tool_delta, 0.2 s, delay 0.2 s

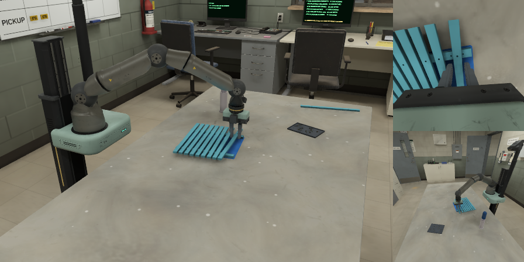R 168 699 1448, 1 100 1, 92 0 -40, 25. Base. Camera 725, -1 42 91, 100 2 0

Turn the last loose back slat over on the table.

R499491483511500496540
